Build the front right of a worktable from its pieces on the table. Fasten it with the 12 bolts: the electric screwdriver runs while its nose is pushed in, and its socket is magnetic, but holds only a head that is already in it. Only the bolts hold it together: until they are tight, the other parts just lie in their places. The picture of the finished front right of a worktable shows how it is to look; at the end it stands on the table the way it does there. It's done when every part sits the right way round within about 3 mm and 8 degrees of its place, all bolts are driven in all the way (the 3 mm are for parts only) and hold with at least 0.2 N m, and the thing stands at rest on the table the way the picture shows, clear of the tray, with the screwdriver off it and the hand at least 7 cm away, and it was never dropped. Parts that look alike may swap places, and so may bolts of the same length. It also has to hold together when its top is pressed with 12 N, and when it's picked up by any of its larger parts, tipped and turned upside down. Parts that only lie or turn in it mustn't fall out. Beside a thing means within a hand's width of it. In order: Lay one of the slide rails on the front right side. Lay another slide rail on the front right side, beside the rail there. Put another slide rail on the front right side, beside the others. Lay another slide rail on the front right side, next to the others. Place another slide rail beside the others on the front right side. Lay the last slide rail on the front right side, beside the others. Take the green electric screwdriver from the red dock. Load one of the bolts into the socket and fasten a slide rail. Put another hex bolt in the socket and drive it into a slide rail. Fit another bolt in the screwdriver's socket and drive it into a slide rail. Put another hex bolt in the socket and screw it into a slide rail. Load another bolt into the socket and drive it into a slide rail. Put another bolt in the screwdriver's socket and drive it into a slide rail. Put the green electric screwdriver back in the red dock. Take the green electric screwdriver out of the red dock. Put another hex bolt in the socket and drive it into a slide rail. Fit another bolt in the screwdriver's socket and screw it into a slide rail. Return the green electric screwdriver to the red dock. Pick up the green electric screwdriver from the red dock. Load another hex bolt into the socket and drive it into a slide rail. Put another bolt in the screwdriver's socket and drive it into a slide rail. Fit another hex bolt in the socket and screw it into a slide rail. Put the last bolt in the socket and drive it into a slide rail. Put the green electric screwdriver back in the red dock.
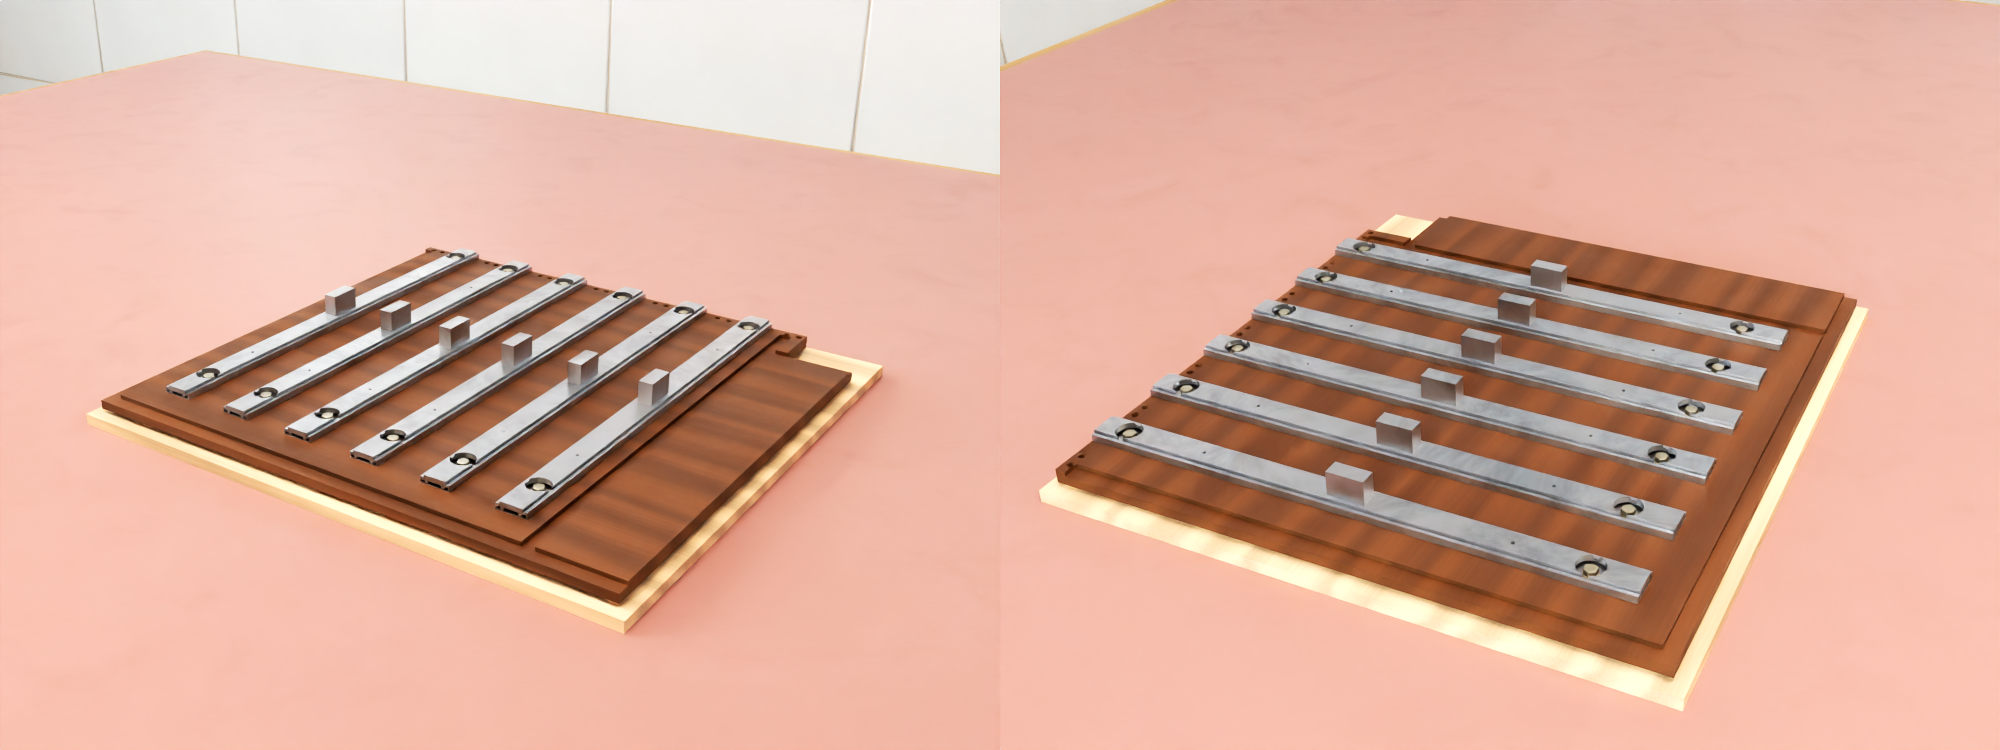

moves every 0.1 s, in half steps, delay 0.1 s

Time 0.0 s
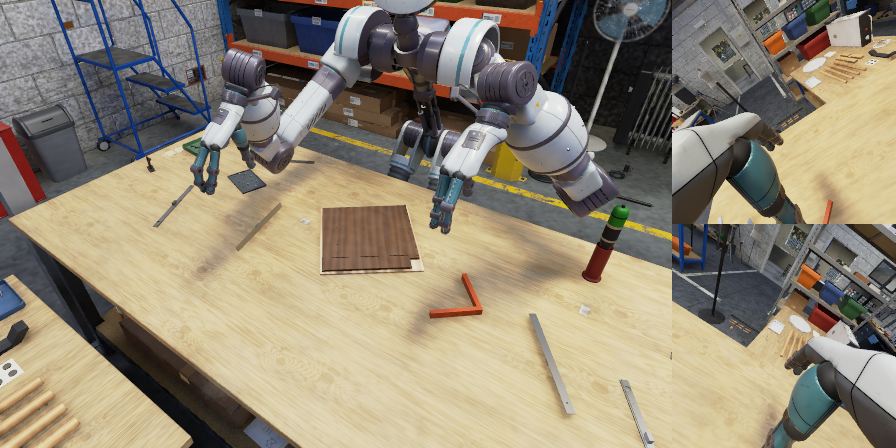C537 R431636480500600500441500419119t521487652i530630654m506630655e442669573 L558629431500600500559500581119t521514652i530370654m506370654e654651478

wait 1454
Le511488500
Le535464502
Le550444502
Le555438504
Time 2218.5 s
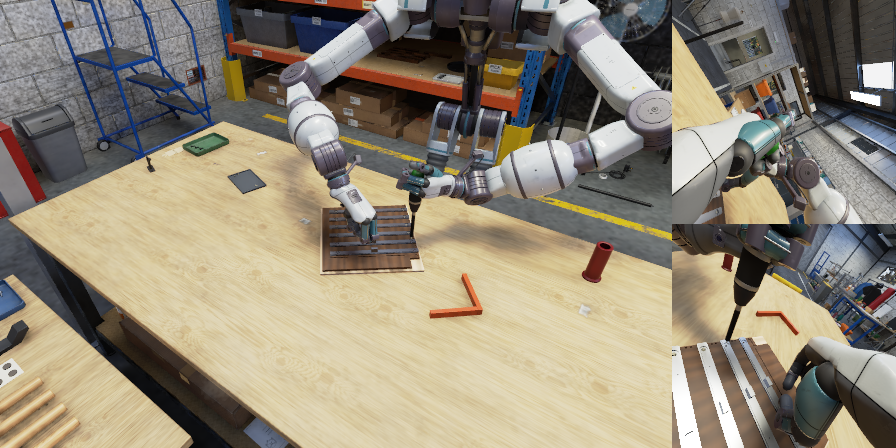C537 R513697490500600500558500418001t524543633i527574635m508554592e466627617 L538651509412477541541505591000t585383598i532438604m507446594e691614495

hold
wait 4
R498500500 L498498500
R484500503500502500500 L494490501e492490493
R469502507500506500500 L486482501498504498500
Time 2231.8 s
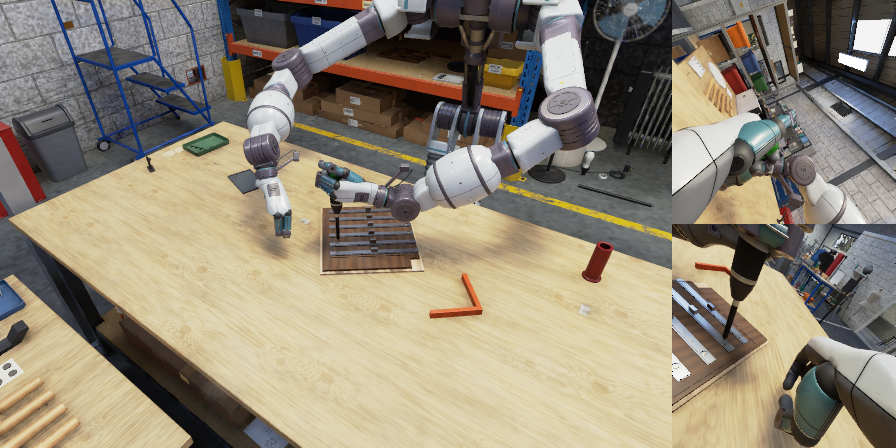C537 R456698500500600500527500404001t524543633i527574635m508554592e458620634 L487650512432477569570506571000t585383598i531439604m507447593e637609491

hold
hold
hold
hold
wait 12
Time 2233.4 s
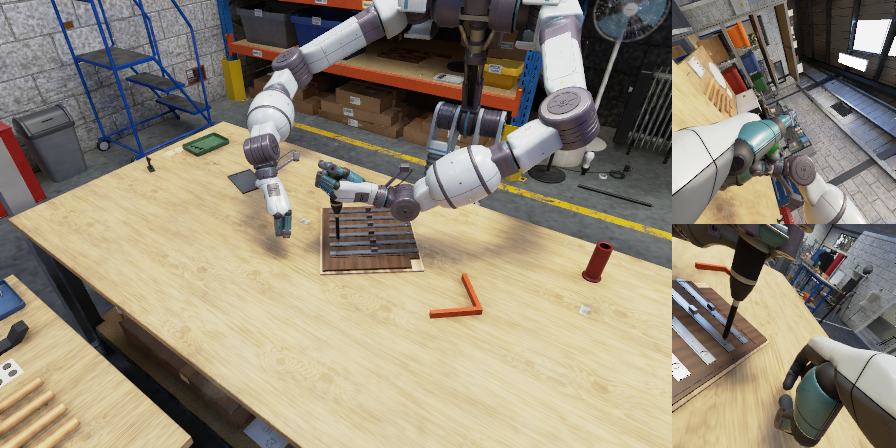C537 R456698500500600500527500404001t524543633i527574635m508554592e458620634 L487650512432477569570506571000t585383598i531439604m507447593e637609491

hold
hold
hold
hold
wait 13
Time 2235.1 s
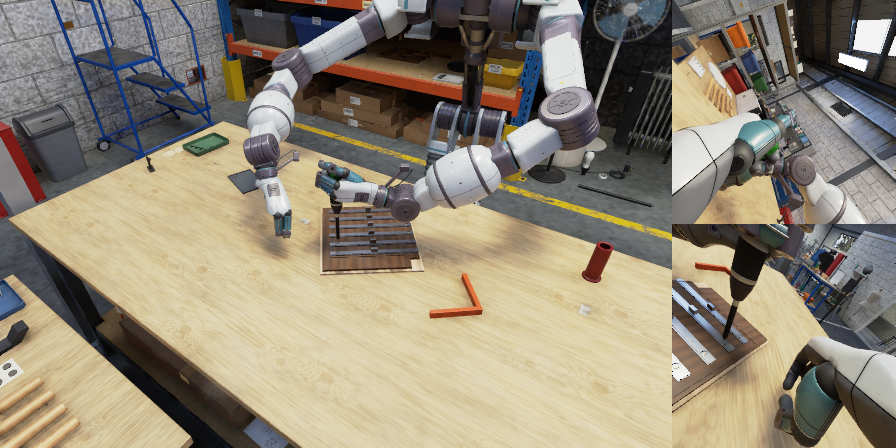C537 R456698500500600500527500404001t524543633i527574635m508554592e458620634 L487650512432477569570506571000t585383598i531439604m507447593e637609491

hold
hold
hold
hold
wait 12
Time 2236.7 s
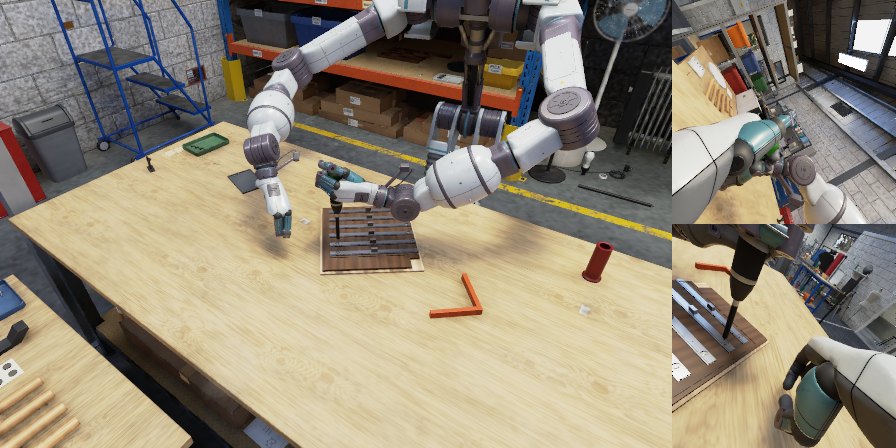C537 R456698500500600500527500404001t524543633i527574635m508554592e458620634 L487650512432477569570506571000t585383598i531439604m507447593e637609491

hold
hold
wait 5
L500502500
L498510500
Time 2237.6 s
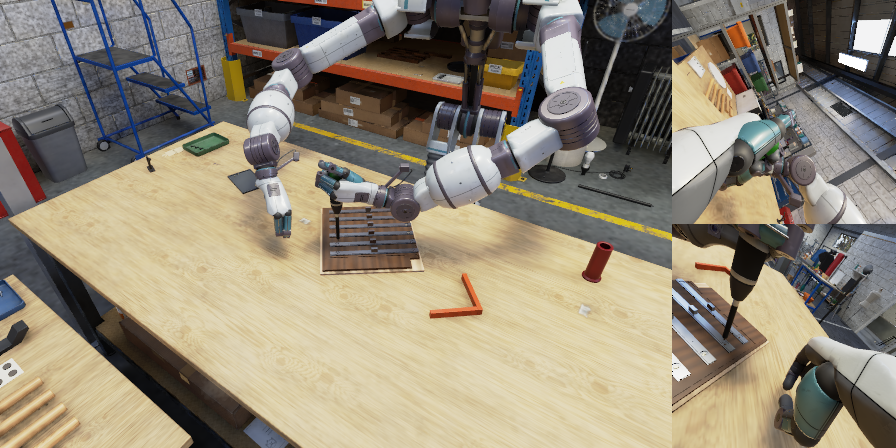C537 R456698500500600500527500404001t524543633i527574635m508554592e458620634 L487650512432477569570506571000t585383598i531439604m507447593e637609491

L496514501e489506505
L498514498
L500508500
L501506504
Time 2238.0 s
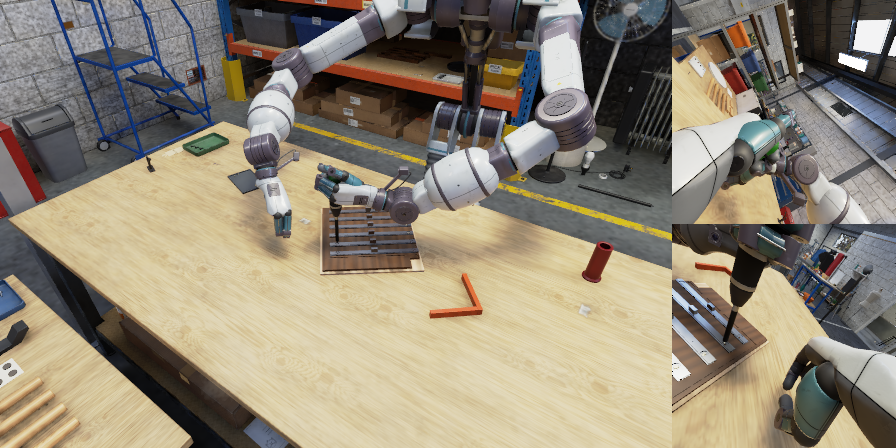C537 R456698500500600500527500404001t524543633i527574635m508554592e458620634 L486653512432477569570506571000t585383598i531439604m507447593e635611492

L501500506
L501498506
Li500501496
L501500504
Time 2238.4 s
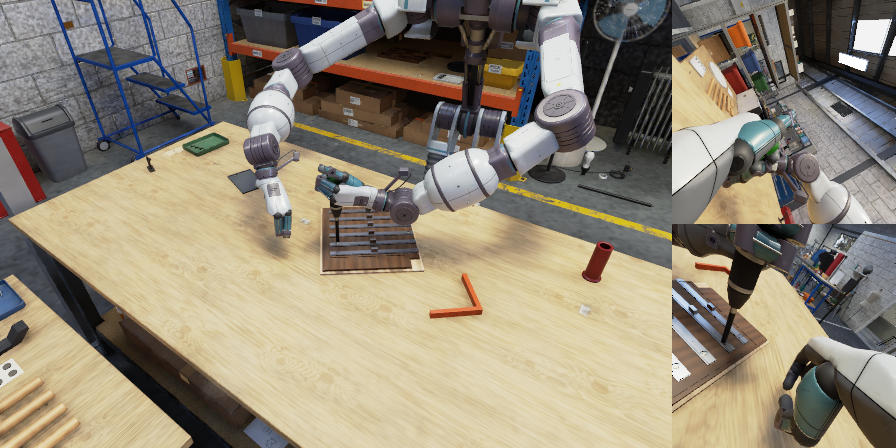C537 R456698500500600500527500404001t524543633i527574635m508554592e458620634 L486654512432477569570506571000t585383598i531439604m507447593e636611492

L501498504
hold
Lm500500496
hold
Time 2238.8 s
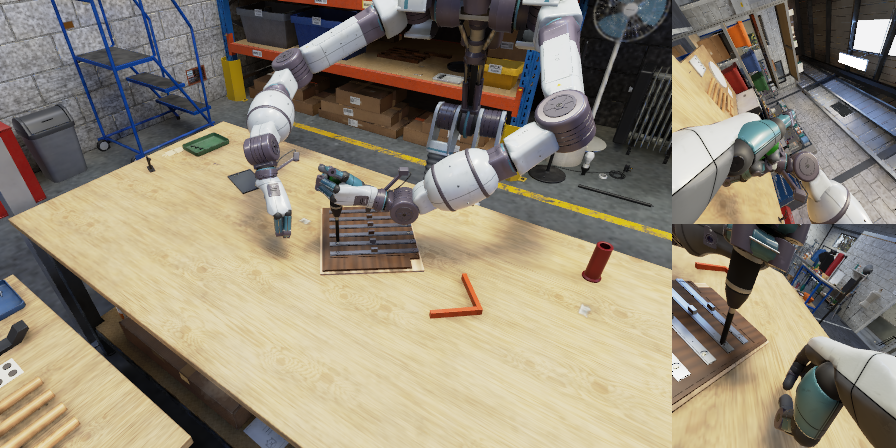C537 R456698500500600500527500404001t524543633i527574635m508554592e458620634 L487654513432477569570506571000t585383598i531439604m507447593e636612492

hold
L500496498
L499492496
L499490494
L499490496
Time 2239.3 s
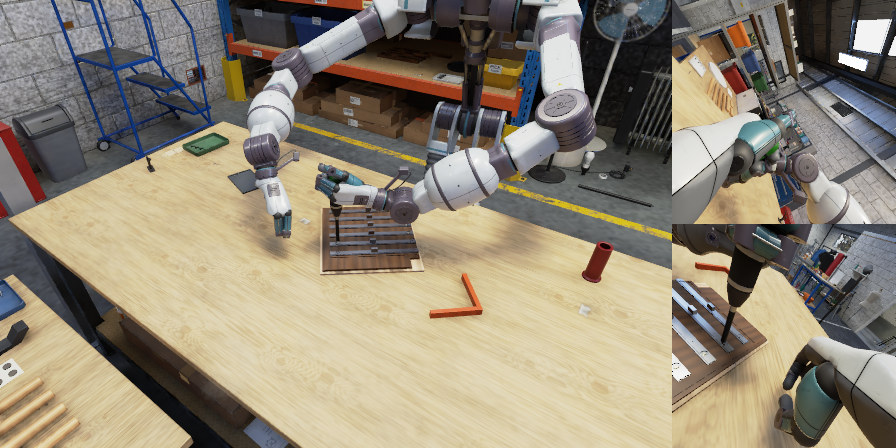C537 R456698500500600500527500404001t524543633i527574635m508554592e458620634 L486653512432477569570506571000t585383598i531439603m507447593e636611492

L500490498
L498490498
hold
hold
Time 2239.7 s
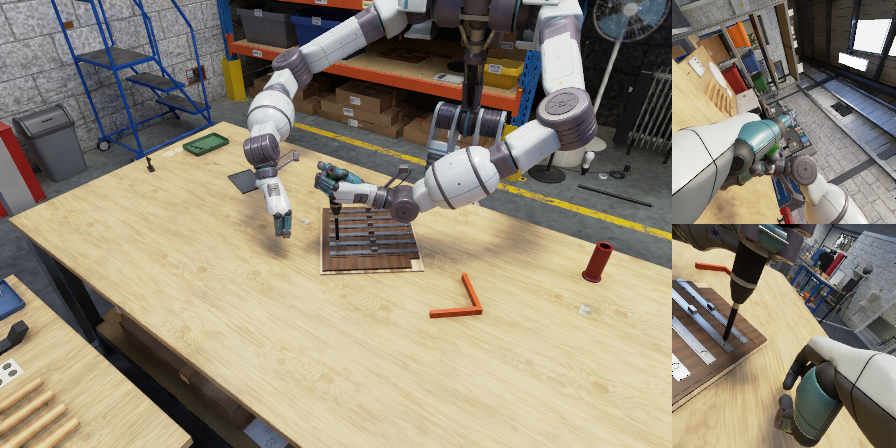C537 R456698500500600500527500404001t524543633i527574635m508554592e458620634 L486651512432477569570506571000t585383598i531439603m507447593e636610492

hold
hold
hold
hold
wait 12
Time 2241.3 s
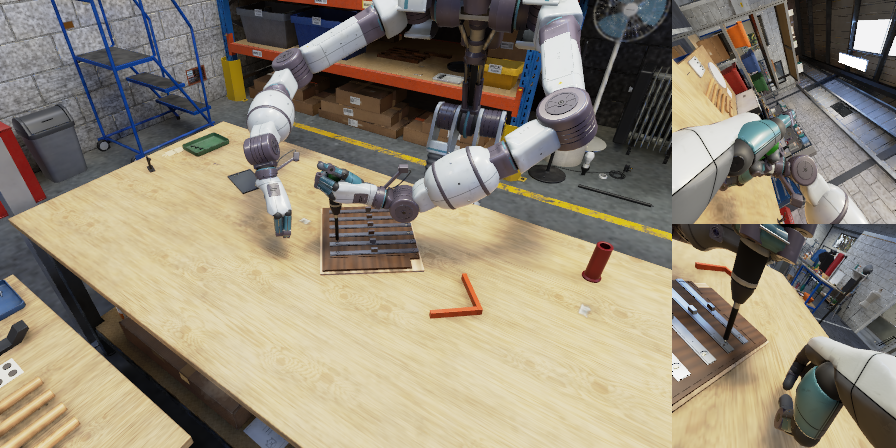C537 R456698500500600500527500404001t524543633i527574635m508554592e458620634 L486651512432477569570506571000t585383598i531439603m507447593e636610492

hold
hold
hold
hold
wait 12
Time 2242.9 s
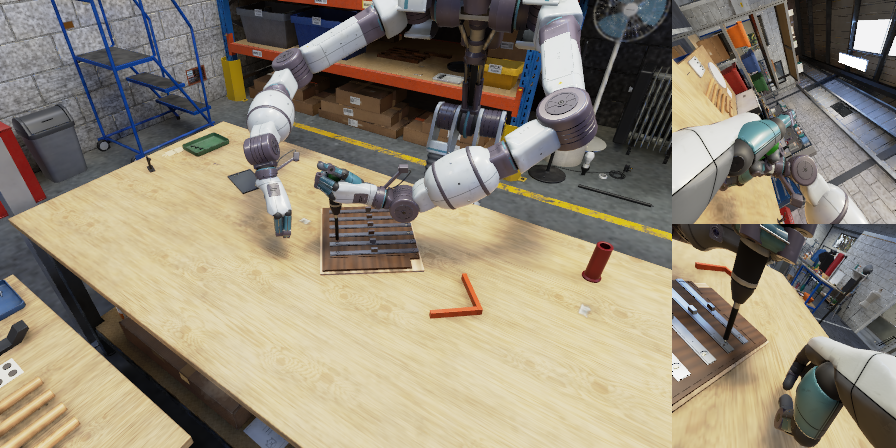C537 R456698500500600500527500404001t524543633i527574635m508554592e458620634 L486651512432477569570506571000t585383598i531439603m507447593e636610492

hold
hold
hold
hold
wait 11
